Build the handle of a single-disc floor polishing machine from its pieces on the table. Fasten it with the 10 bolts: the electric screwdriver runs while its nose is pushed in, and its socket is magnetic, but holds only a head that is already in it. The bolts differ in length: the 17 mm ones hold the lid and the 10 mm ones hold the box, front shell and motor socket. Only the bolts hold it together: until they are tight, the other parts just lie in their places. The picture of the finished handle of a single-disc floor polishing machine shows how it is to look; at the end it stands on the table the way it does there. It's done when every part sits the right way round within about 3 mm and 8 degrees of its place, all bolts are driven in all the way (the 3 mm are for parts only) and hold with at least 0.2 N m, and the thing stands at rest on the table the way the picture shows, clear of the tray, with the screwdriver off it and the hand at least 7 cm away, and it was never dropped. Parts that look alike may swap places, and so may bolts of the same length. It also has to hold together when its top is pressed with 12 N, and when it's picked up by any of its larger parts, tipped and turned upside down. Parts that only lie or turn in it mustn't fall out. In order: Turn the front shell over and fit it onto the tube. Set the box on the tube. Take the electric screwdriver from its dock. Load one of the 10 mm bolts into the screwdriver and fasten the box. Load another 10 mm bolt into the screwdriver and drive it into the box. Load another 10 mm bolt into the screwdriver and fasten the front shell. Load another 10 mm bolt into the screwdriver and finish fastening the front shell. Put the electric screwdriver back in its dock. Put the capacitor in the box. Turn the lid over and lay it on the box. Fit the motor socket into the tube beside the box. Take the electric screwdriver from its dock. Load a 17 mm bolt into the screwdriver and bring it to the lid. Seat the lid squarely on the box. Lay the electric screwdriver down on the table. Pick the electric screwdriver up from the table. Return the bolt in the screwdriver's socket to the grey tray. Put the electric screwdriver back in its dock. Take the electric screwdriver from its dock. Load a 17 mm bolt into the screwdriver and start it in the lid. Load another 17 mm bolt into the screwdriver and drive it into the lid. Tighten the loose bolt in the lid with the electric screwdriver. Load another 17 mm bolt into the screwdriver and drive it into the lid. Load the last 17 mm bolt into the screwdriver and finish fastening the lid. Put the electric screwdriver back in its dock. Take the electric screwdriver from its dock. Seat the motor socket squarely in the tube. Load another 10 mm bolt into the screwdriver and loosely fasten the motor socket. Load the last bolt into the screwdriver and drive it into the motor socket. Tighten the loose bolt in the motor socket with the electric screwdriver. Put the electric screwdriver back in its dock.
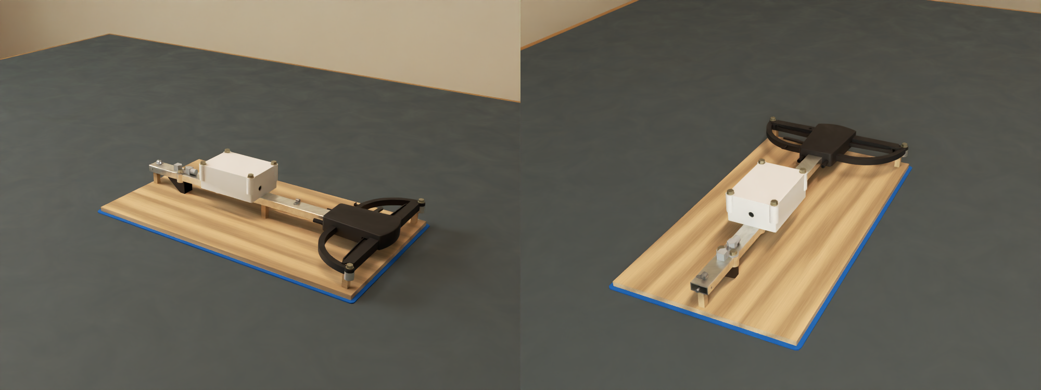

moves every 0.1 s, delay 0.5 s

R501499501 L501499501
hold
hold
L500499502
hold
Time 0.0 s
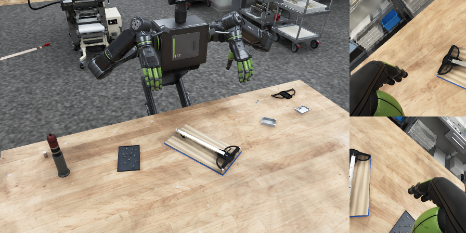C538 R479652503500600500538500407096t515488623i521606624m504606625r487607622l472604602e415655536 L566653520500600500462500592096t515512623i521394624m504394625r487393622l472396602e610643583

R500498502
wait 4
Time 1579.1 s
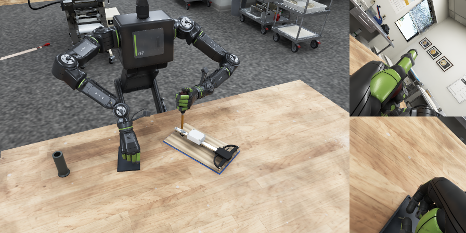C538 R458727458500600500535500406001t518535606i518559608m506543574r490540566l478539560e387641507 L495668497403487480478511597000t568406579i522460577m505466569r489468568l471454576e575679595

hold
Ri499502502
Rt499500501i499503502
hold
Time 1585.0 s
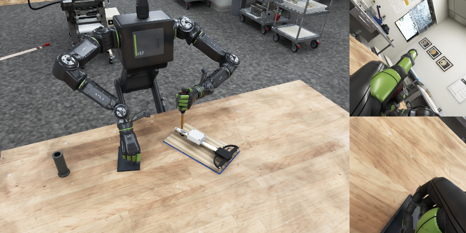C538 R458727459500600500536500407000t518541605i519554607m506545563r490543556l478542551e387640507 L495668497403487480478511597000t568406579i522460577m505466569r489468568l471454576e575679595

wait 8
R500499501499498500500
R499499499499491500500
R498499498500484500500e493500502
R497498497500480500500
R497498498500479500500
R498498498500480500500e499495500
R498498498500480500500 Le501500499
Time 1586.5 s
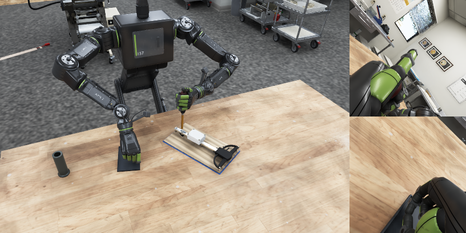C538 R458727458500600500541500409000t518541605i519554607m506545563r490543556l478542551e387640507 L495668497403487480478511597000t568406579i522460577m505466569r489468568l471454576e575679595

R497498497500480500500
R497499498500480500500
R499495497499481499500t500504498e491522503
R498499499500481500500 Le500498499
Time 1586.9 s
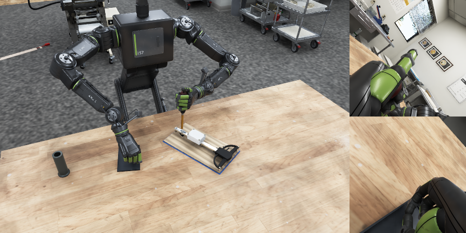C538 R457727457500600500566500425000t518541605i519554607m506545563r490543556l478542551e385638508 L495668497403487480478511597000t568406579i522460577m505466569r489468568l471454576e574678595

R497499499500480500500e496530504
R498496497499479499500i501494496e500530504
R495504498500473501500e509534502
R496500496500466500500
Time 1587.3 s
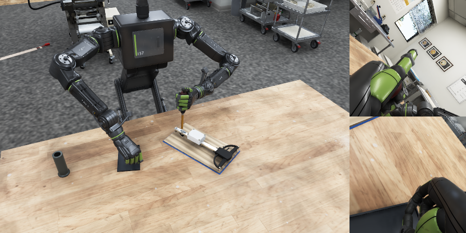C538 R456726455500600499584500446000t518541605i519554607m506545563r490543556l478542551e383643508 L495668497403487480478511597000t568406579i522460577m505466569r489468567l471454576e575680594

R496502499500469499500
R498502500500478499500
R499505501500488500500
R500503500
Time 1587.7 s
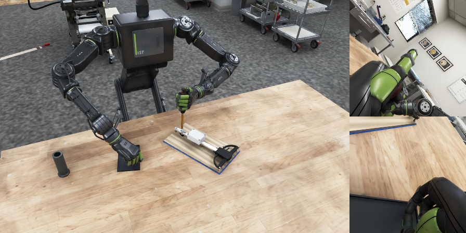C538 R455726453500600499597500476000t518541605i519554607m506545563r490543556l478542551e383655510 L495668497403487480478511597000t568406579i522460577m505466569r489468567l471454576e574679595

hold
R500500501i501495497
Rt500502499i500498498
Rt500499500i500501500
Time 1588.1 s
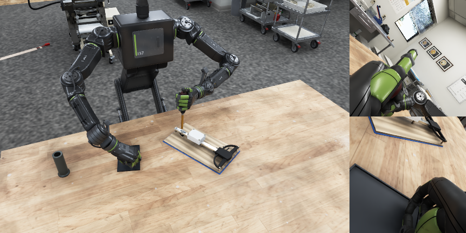C538 R454728453501600500600499510000t518541605i519554607m506545563r490543556l478542551e392660508 L495668497403487480478511597000t568406579i522460577m505466569r489468567l471454576e574679595

Rt500497500i500502500
Ri500502500
Rm500499503r500499502l500499501
Rt500497501i499503501m500499506r500497503l500500503
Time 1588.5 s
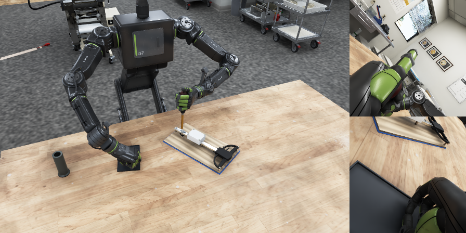C538 R454729453501600500599499510000t518541605i519554607m506545563r490543556l478542551e393661508 L495668497403487480478511597000t568406579i522460577m505467569r489468567l471454576e574679595

Rt500497501i499503501r500498506l500499504
Rm500500506r500499504
Rm500500502l501497504
Rm500500502r500500502l501498503
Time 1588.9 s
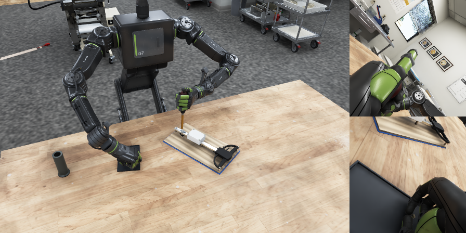C538 R454729453501600500599499510000t518538606i519556607m506544564r490542557l478541552e393661508 L495668497403487480478511597000t568406579i522460577m505466569r489468567l471454576e574679595

Rm500500502r500500502l501499503
Rr500500502
Rm500500502r500500502
Rm500500502r500500502l500500501
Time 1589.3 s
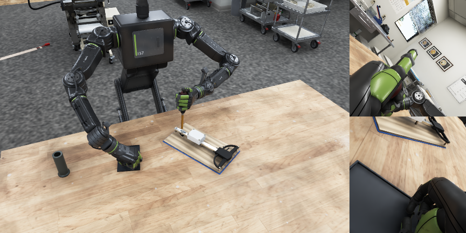C538 R454729453501600500599499510001t518536606i518559608m506544570r490540562l478540556e393661508 L495668497403487480478511597000t568406579i522460577m505467569r489468567l471454576e574679595

Rm500500502r500500502
hold
hold
hold
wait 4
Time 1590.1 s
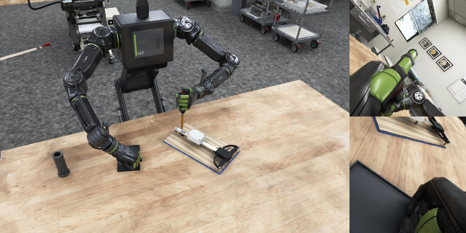C538 R454729453501600500599499510001t518535606i518559608m507543574r490540566l479539560e393661508 L495668497403487480478511597000t568406579i522460577m505467569r489468567l471454576e574679595

R500495501
R500490501
R500486501499505501500
R500483501499512501500
R500484501498523500500
R500489501498533499500e470481507
R500493502498535498500
R500496503498531498500e486477503
R501497503498527498500
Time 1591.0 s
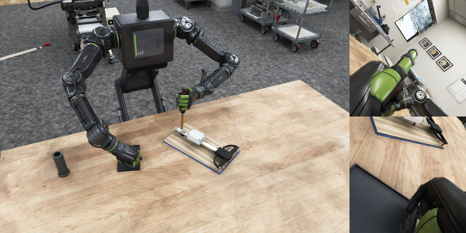C538 R454724452500600499600500502001t518535606i518559608m507543574r490540566l479539560e388658509 L495668497403487480478511597000t568406579i522460577m505467569r489468567l471454576e574679595

R501497502499525498500i500499499e496487500
R500498502499526499500i500499500e497498501 Le501501499
R500496502499527499500
R501493500498528498500
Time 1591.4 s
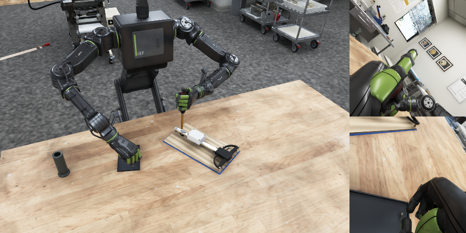C538 R453721452500600496590498457001t518535606i518559608m507543574r490540566l479539560e378649511 L495667497403487480478511597000t568406579i522460577m505467569r489468567l471454576e574679595

R500499501499533498500
R501495500497539496500
R500495501497543496500
R500495501497545496500e525510491
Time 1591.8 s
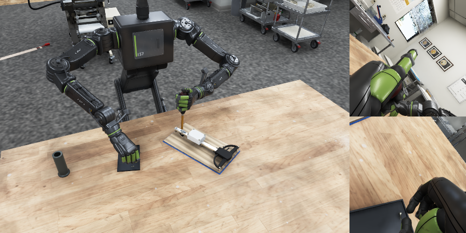C538 R454720453501600494568495427001t518535606i518558608m507543574r490540566l479539560e376646511 L495667497403486480478511597000t568406579i522460577m505467569r489468567l471454576e575679595

R500496502497545495500
R500496501497544495500
R500496502498544495500e537508492
R500496502499544494500
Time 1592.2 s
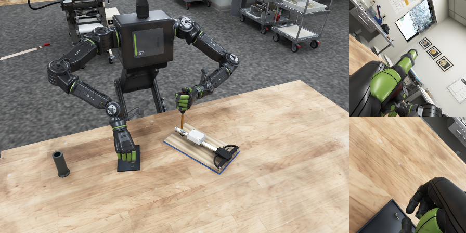C538 R454719453502600491528491404001t518535606i518558608m507543574r490540566l479539560e380651510 L495668497403487480478511597000t568406579i522460577m505467569r489468567l471454576e574679595

R499496502499544494500
R499498504499544493500e537509498
R500497504499542493500
R500496503499540493500
